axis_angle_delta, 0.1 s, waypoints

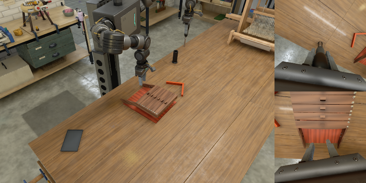R 386 -291 152, 0 0 -100, 3 -100 0, 40. L 488 252 293, 0 0 -100, 2 -100 0, 35. Base. Camera 879 -1237 1008, -37 65 -66, 88 47 -3

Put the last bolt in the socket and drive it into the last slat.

right position: -0.5 -0.7 0.0; rotation: -0.04 -0.01 -1.00 1.0
left position: 0.4 -0.9 0.0; rotation: -0.03 -0.02 -1.00 1.2; gripper: 2.5
